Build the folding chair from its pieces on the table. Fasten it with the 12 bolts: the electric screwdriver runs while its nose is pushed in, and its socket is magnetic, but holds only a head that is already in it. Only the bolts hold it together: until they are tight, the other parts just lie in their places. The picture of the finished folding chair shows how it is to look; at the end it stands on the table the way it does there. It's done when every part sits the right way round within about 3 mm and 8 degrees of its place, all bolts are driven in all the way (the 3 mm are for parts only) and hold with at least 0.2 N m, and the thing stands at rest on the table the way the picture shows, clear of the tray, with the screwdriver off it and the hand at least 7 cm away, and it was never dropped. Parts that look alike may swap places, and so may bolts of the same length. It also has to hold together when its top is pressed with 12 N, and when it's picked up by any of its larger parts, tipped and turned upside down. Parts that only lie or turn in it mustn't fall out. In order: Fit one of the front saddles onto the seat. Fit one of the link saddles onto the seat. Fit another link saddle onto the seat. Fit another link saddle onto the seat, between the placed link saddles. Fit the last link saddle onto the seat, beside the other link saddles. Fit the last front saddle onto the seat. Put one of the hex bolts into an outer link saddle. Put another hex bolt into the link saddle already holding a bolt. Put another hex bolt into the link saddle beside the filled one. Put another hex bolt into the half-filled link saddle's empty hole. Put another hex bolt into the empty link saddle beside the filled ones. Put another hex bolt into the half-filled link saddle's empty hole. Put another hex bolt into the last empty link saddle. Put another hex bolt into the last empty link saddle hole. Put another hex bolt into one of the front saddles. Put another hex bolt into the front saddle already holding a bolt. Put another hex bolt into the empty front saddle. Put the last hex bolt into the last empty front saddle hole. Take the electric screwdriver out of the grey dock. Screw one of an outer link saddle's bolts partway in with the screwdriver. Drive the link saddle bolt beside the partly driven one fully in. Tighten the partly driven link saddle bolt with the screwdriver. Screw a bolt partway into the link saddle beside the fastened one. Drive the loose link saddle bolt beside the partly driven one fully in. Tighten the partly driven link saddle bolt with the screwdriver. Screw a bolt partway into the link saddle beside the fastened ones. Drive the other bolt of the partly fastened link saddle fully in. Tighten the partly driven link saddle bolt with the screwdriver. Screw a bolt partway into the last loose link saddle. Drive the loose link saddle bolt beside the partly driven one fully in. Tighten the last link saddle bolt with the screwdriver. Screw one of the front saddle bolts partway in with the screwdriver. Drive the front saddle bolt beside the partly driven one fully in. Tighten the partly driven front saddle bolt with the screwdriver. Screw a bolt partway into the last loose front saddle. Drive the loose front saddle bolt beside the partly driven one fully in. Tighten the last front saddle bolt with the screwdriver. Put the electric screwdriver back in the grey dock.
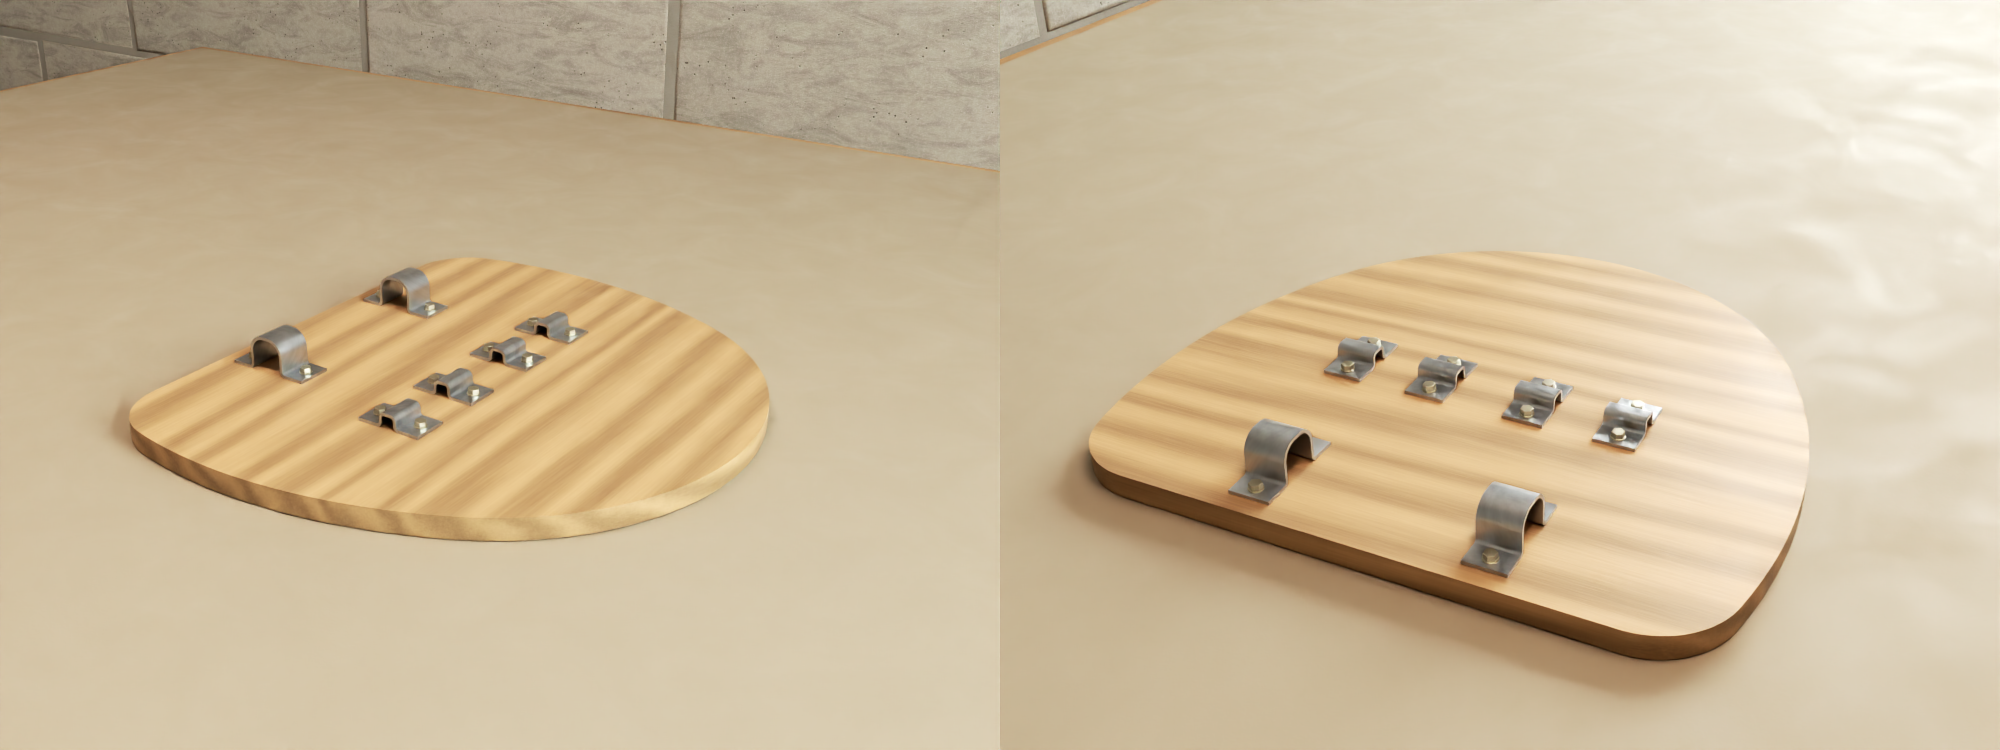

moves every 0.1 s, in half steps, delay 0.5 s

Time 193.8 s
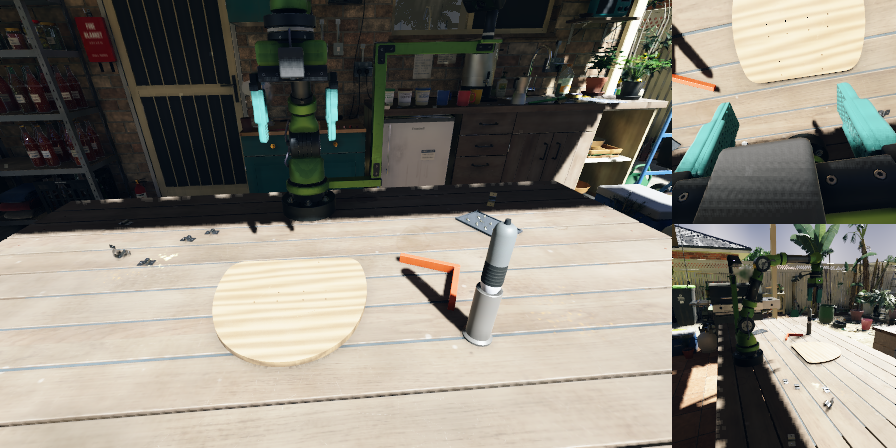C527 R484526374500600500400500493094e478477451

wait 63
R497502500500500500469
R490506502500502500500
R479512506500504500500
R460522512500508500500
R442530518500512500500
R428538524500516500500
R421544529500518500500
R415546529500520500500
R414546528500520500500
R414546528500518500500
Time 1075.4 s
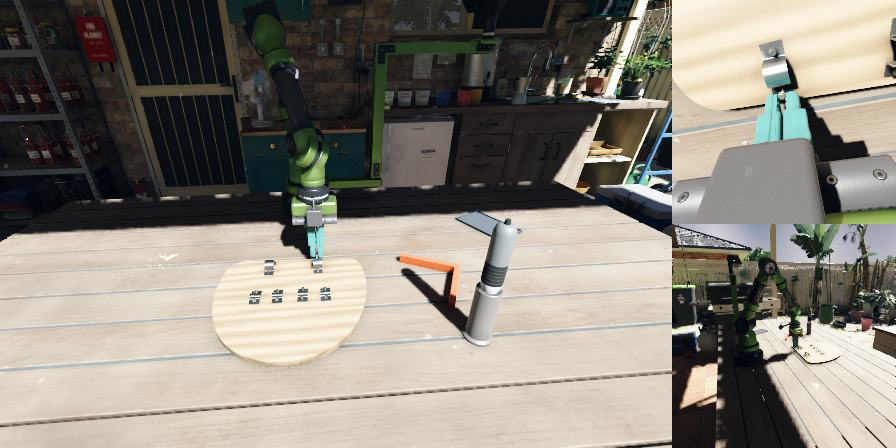C527 R487598400500600495400500496006e462480446

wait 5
R500504500
R502508501
R502510501
R500508500
R500506500
hold
R501504498
R501502498
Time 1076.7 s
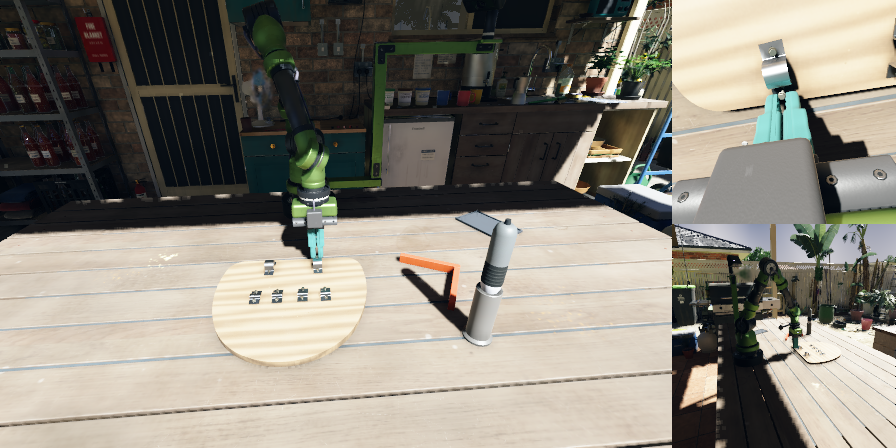C527 R487599401500600495400500495006e462480445

hold
R500500497
R500500497
hold
R500502500
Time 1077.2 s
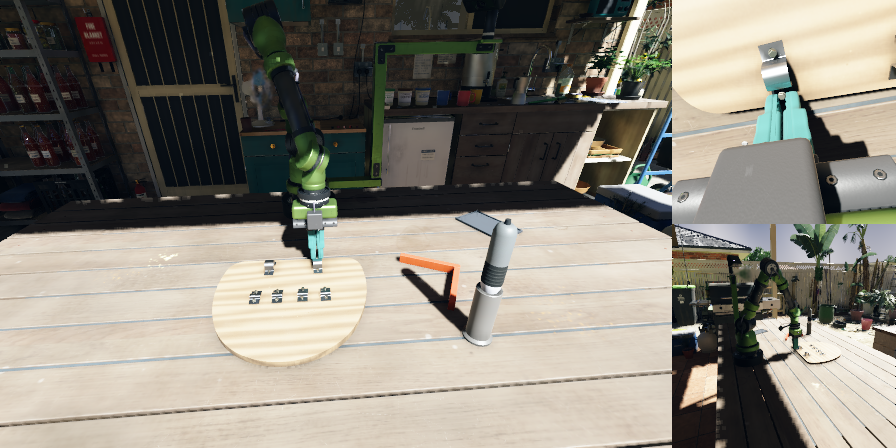C527 R487599400500600495400500495006e462481444

R501502498
R503502500
R504502501
R503502503
R500502503
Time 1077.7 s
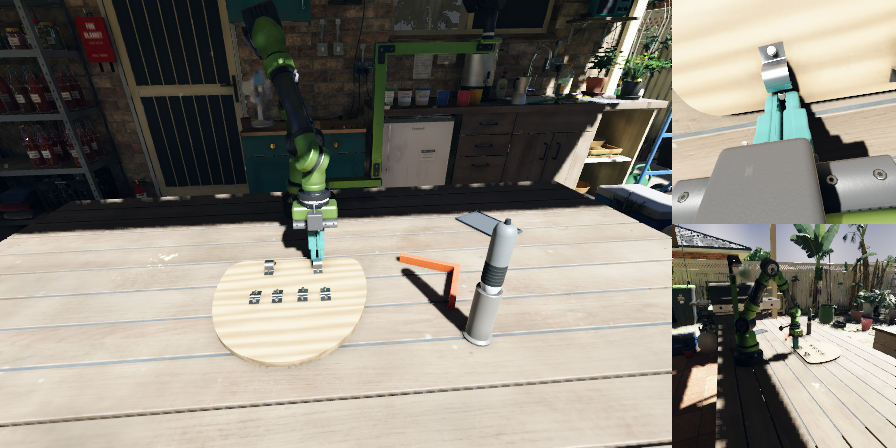C527 R487600400500600495400500495006e461481444

R499502502
R497502500
R497502500
R497502500
R497504500
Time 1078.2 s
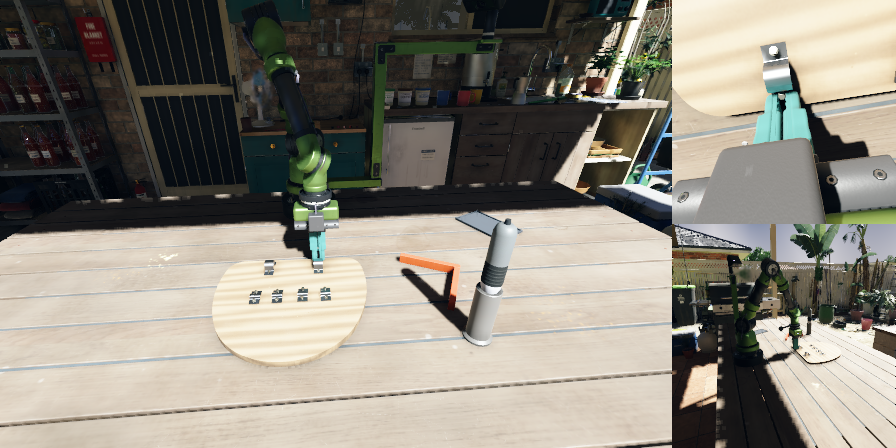C527 R487600400500600495400500495006e462481443

R497504497
R498502499
hold
R500500497
R501500498
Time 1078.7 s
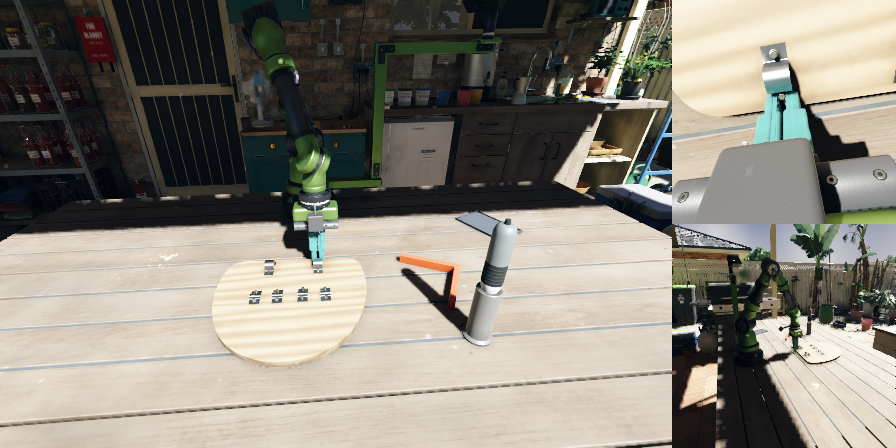C527 R487600400501600494400500495006e462481443

R500502500
hold
hold
hold
R498500499
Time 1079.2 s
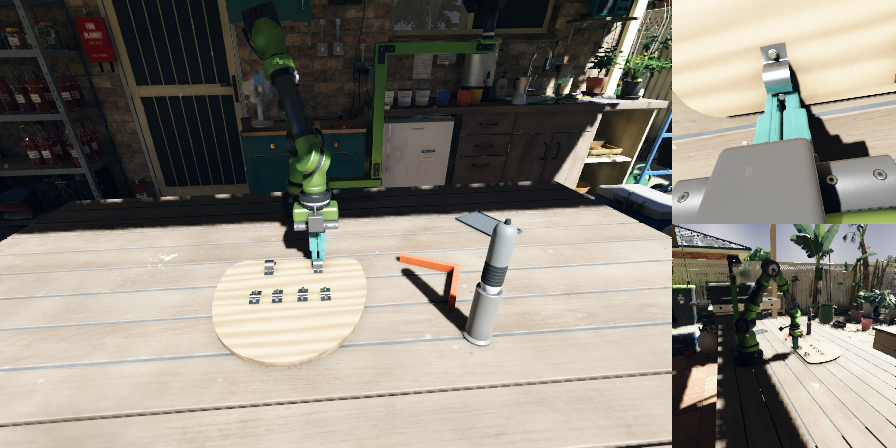C527 R487600400500600495400500495006e462481443

hold
hold
hold
Re576484514
R500500500499500502520
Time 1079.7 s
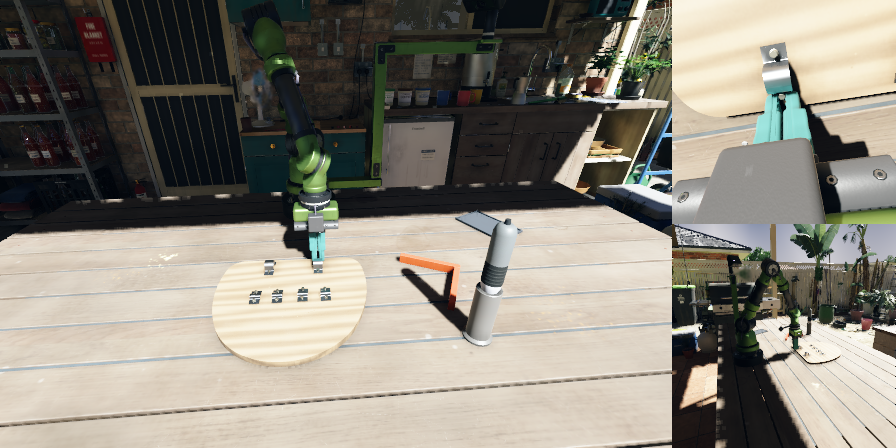C527 R487600400500600495400500495006e462481443

hold
R498498499
hold
hold
hold
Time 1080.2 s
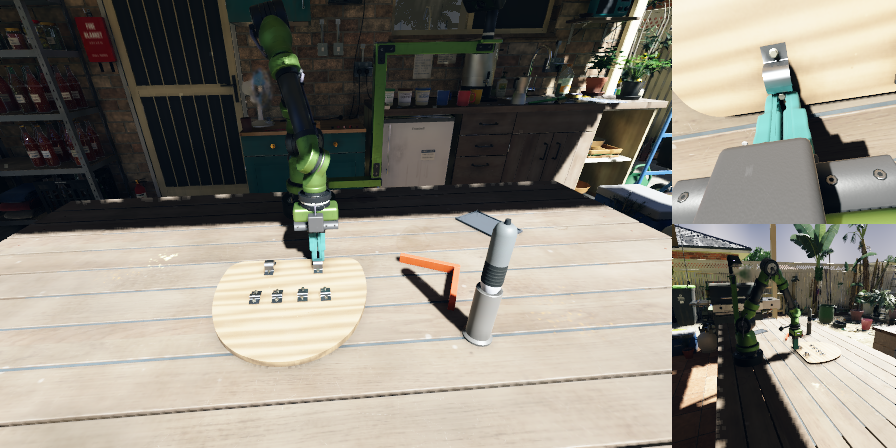C527 R487600400500600495400500495006e470479444

hold
hold
hold
hold
hold
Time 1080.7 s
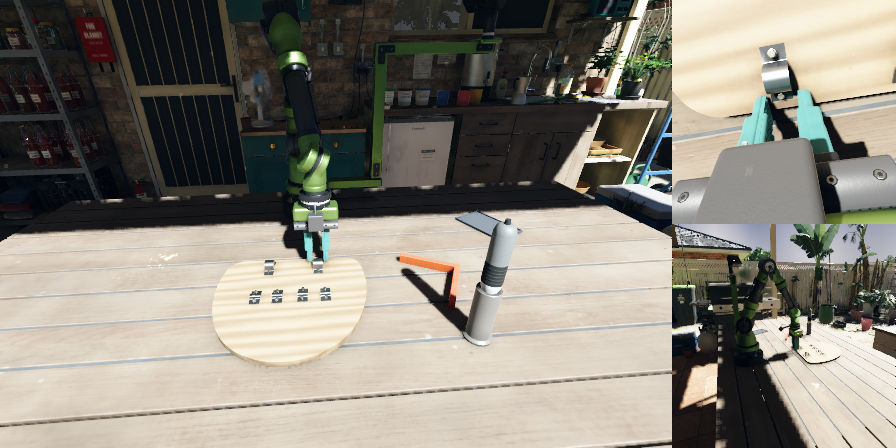C527 R487600400500600494400500495026e471479445

hold
hold
hold
hold
hold
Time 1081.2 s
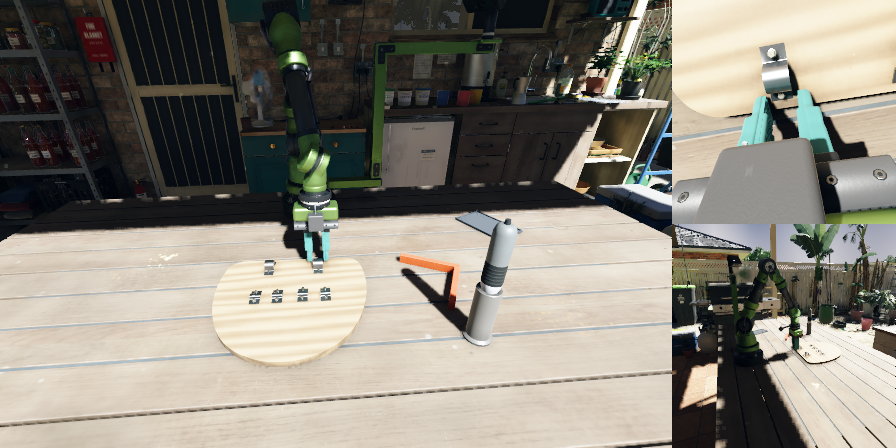C527 R487600400500600494400500495026e471479445

hold
hold
hold
hold
hold
hold
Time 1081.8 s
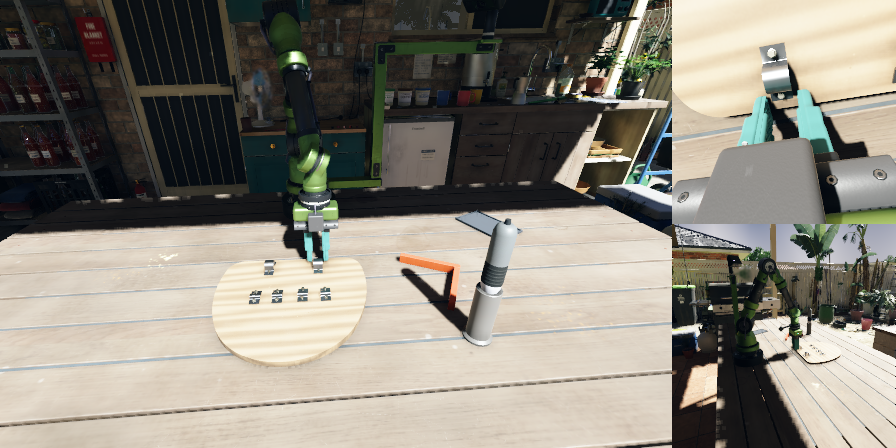C527 R487600400500600494400500495026e471479445

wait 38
R500498500
R500492500
R500484500
R500474500
R507468495498498499500
R518464489498496499540
R535464475498492499540
R554466463498488499540
R569466454497484500536
R580466448497480500500
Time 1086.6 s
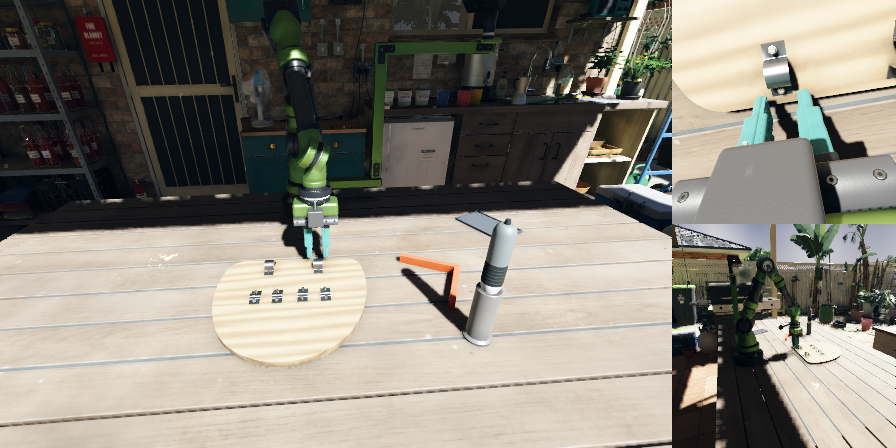C527 R487596400500600494400500495026e472477450

R583466445496480499500
R583464445496480499500
R582466447496480499500
R582468449496480499500
R583468448496482499500
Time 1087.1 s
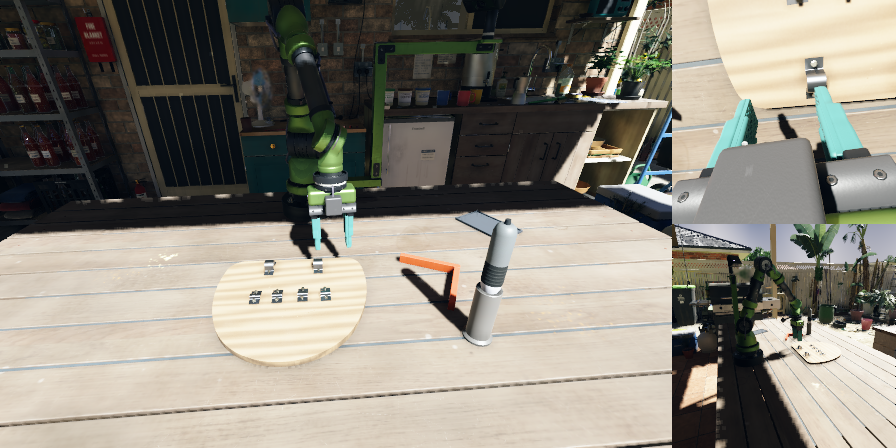C527 R500586391501600492401500485067e475478447

R583466445495482496500
R583466445495480496500
R583466448497480497500
R576470450496482499500
R565474453496484499500
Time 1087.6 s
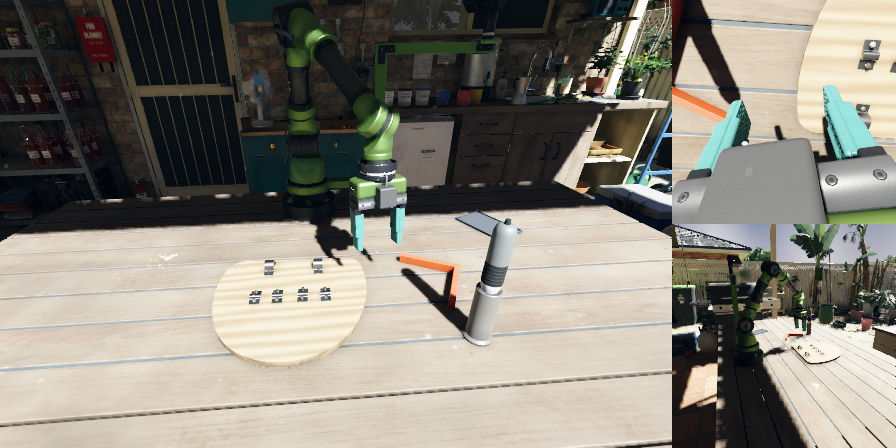C527 R523577377503599489406500466070e481483436

R546480466497490497500
R528486480497494497500
R514492491498496499500
hold
hold
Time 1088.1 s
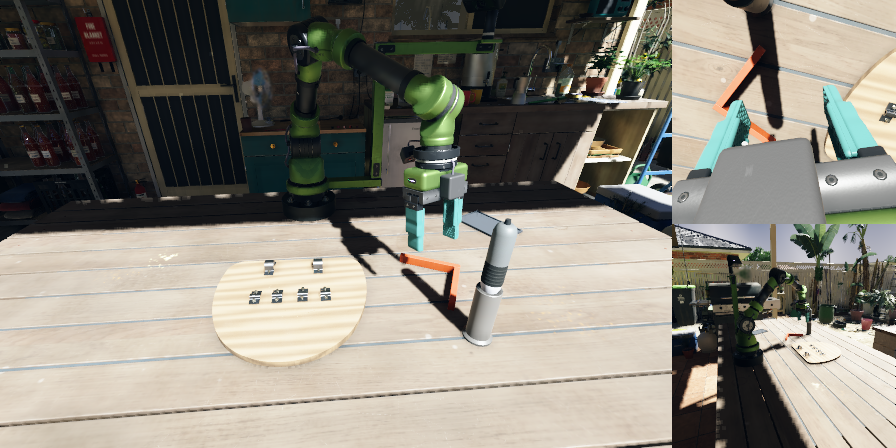C527 R544569363507599487413500451070e491493425

hold
hold
hold
hold
hold
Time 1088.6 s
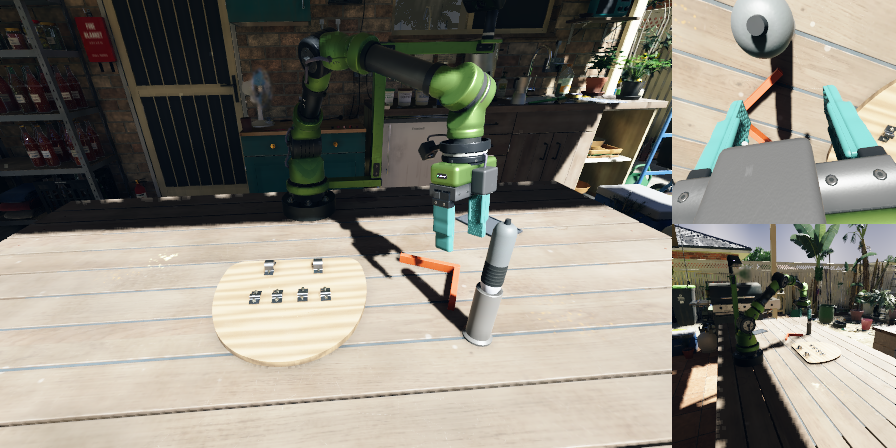C527 R550566359509599487415500447070e493495423

hold
R500500500500500500494
R502500494
R506502487
R512506474500500500504
R520508462500500500490
R526508456499500502492
R526506456
R525504463
R521504468
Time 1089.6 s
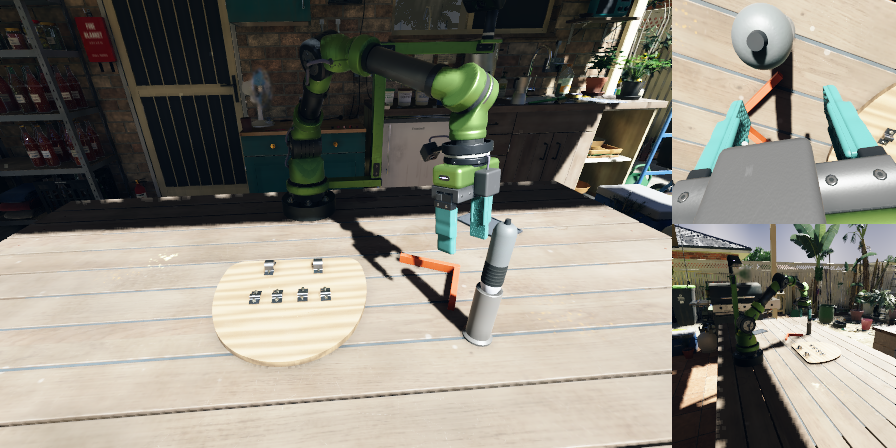C527 R551567355509599487415500447064e495498421

R517502475
R512502481
R506500490
hold
hold
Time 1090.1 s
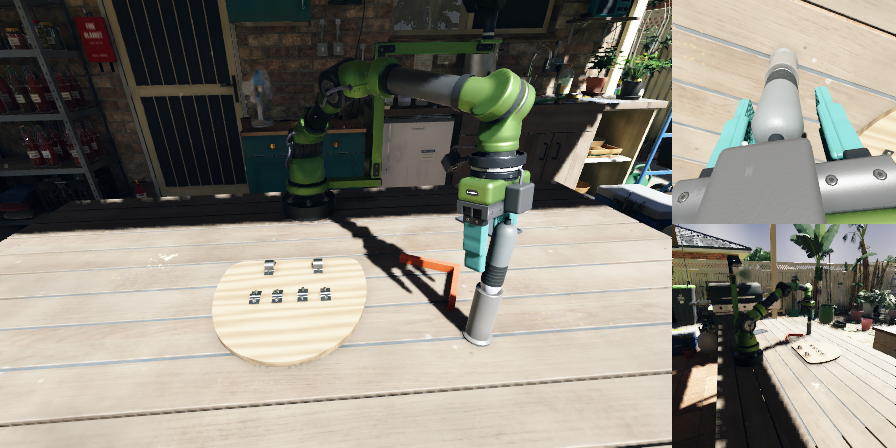C527 R558568345508599486415500447056e505511415

R498500499500500500460
R498500499500500500460
R500500500500500500460
hold
R500500500500500500460
R500500500500500500468
hold
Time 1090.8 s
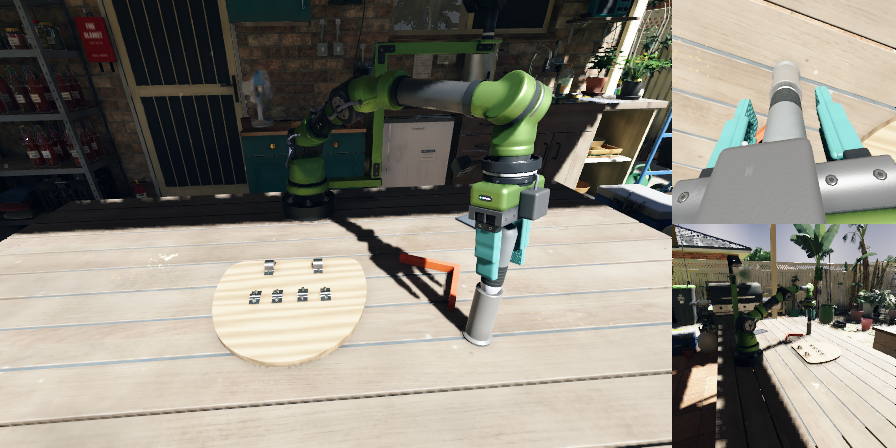C527 R559568343508599486415500447056e508516413

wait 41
R500496500
R500490500498500499500
R499478502
R499470504498500499500
R499464504497500497500
R499460504495500496500
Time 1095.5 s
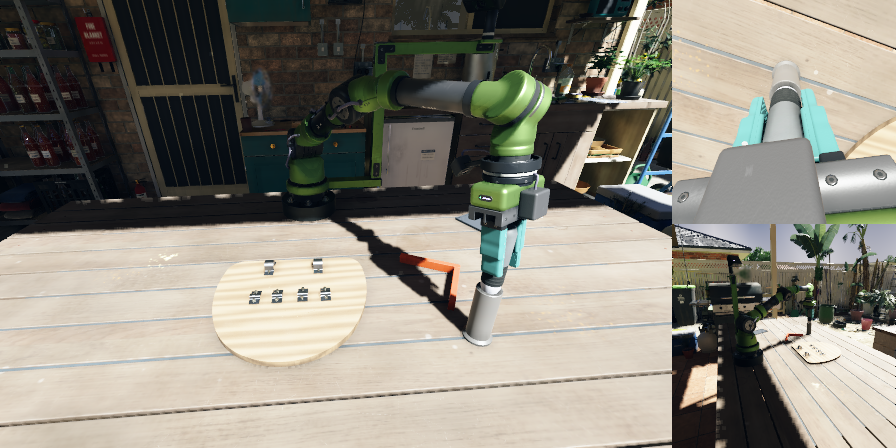C527 R559568343508599486415500447032e508516413

R496460505495500496500
R496458507494500498500
R496456507493500496500
R498452506
R495450503497500497500
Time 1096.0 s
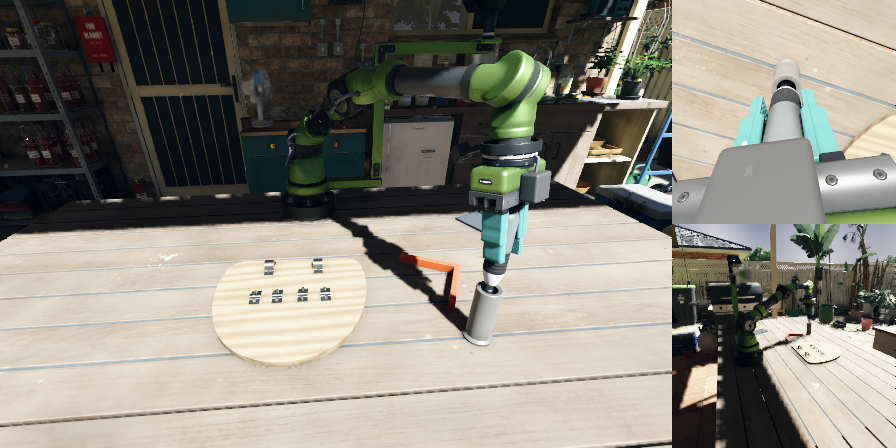C527 R558559344511598483415500447032e506511415

R492450506
R485452508498502499500
R472458510500506500500e479480508
R453472514503510503500
R433488521503514503500
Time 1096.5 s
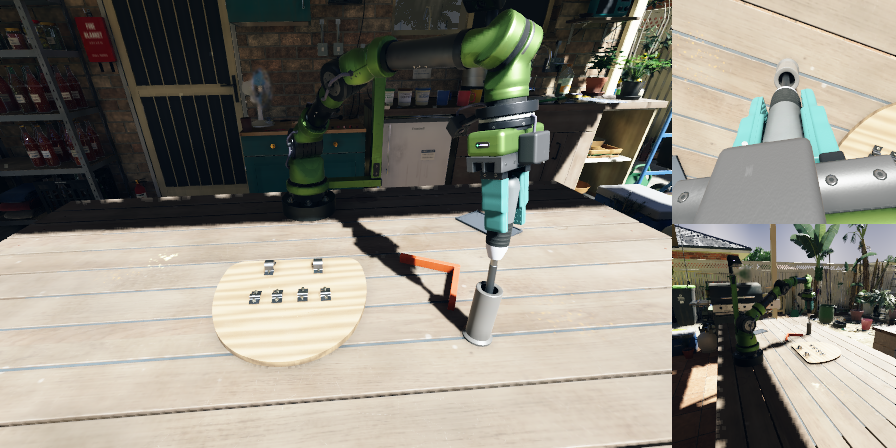C527 R557549346513597479415500447032e504505419

R417502528504516501500
R407512533506516502500
R403520532506518502500
R401524530504518501500
R401526530503518503500
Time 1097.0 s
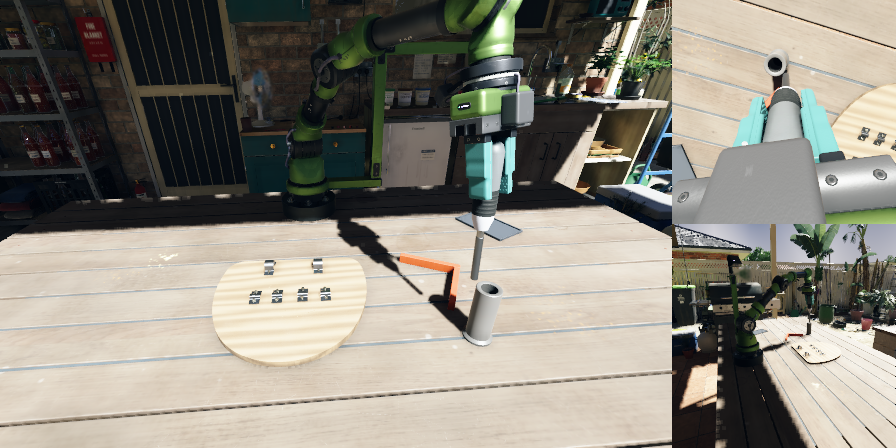C527 R547540349511597479412500453032e496497423

R404528533503518503500
R406526534504518501500
R406526532504516501500
R410524530504516501500
R421524529504514501500
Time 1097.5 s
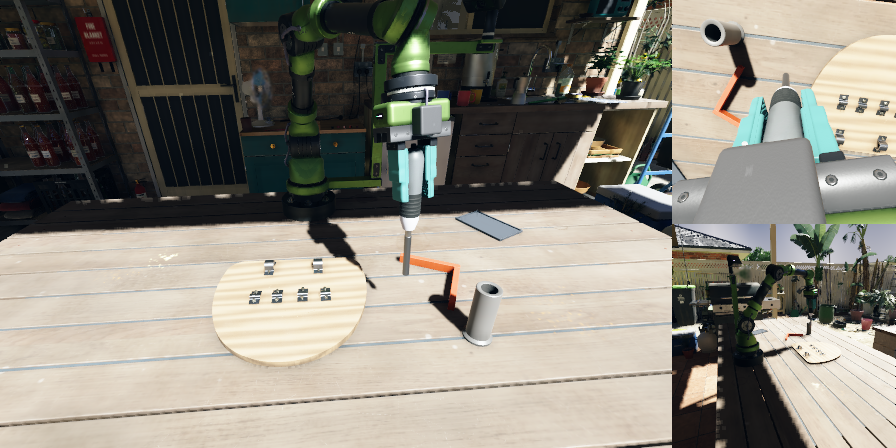C527 R522546357507598481405500468032e480484436

R440526522503512503500
R463528512502508501500
R482528505
R492526503
R497524500
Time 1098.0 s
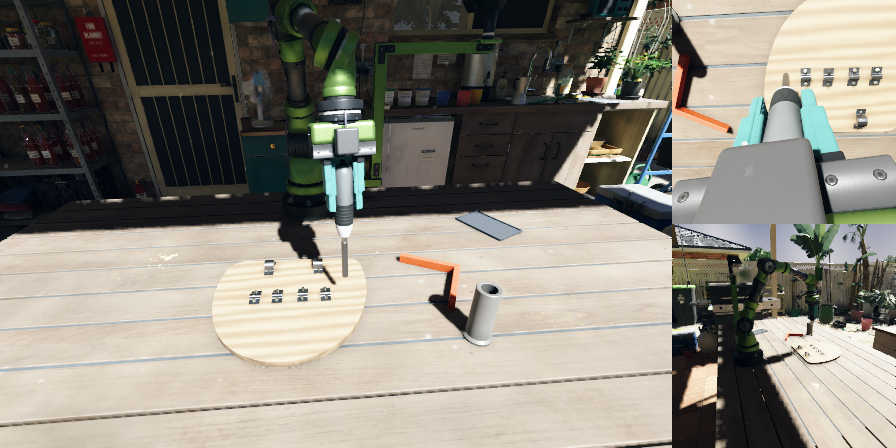C527 R498553366503599483402500482032e474478447

R500518500
R500512500
R500506500
hold
hold
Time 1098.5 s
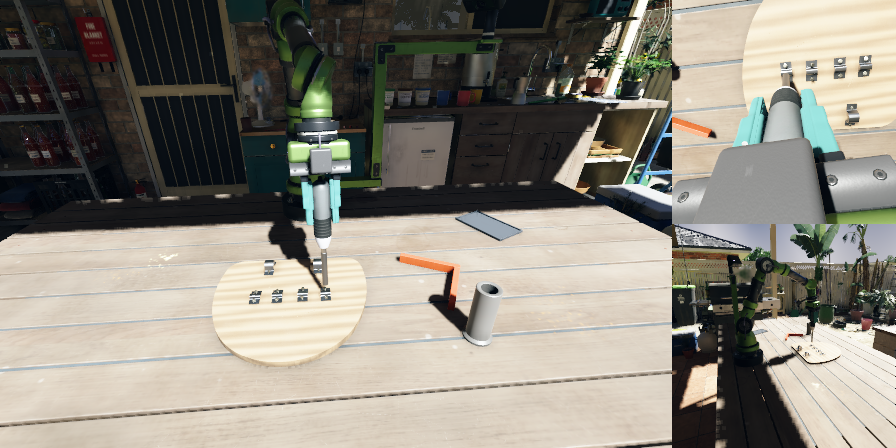C527 R492561367502599484401500486032e473478447

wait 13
R500500500
R499504502
R500506503
R500506503
R500504500
R500502500
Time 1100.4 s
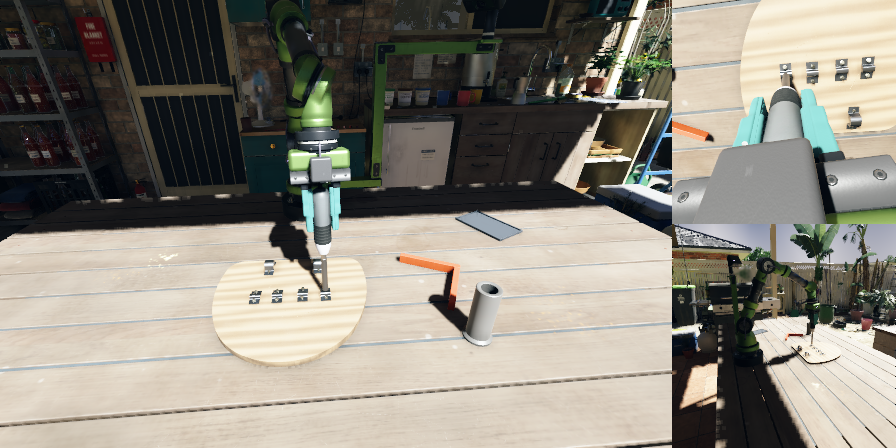C527 R492563367502599484401500486032e473478447

R500504500
hold
R500502500
hold
hold
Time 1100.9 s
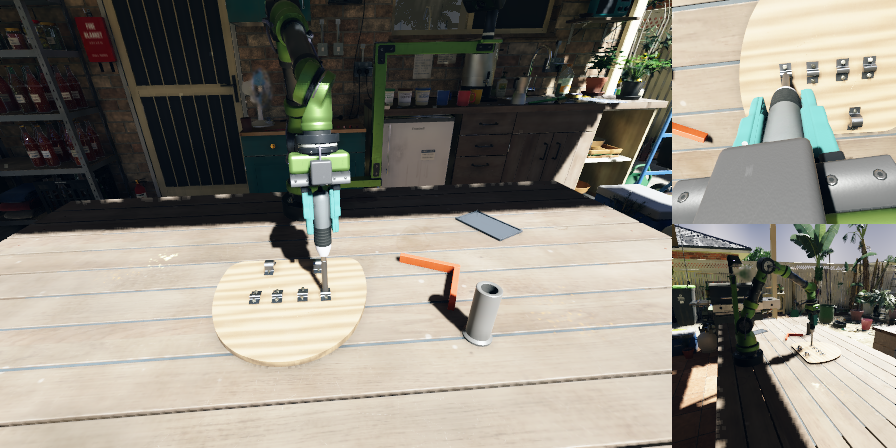C527 R492564368502599484401500486032e473478446

hold
hold
hold
hold
hold
hold
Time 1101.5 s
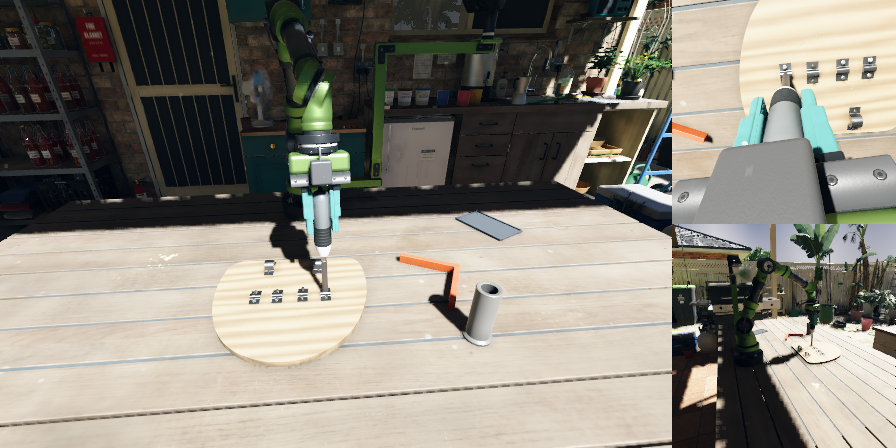C527 R492564368502599484401500486032e473478446

hold
R500500500
R500498500
R498496496
R499494492
R501494487
R502494489499498502500
R501496493
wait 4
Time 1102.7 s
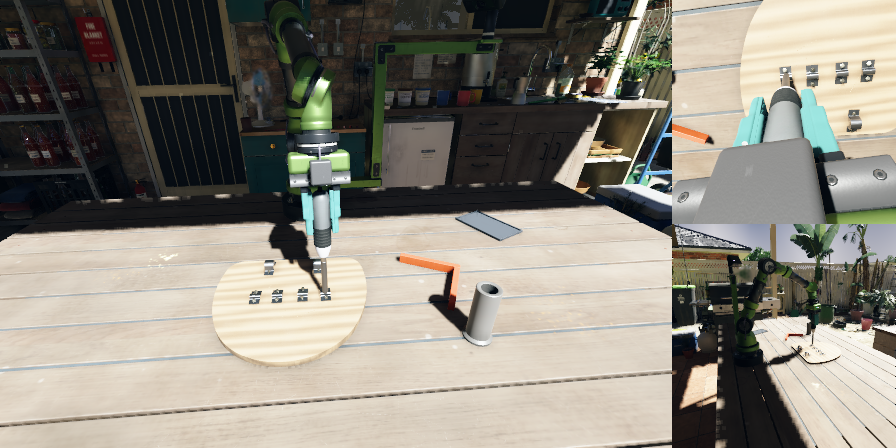C527 R492563365502599484401500485032e473479445

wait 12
R498502499500500497500
R500506497
R500506500
R500504500
hold
hold
hold
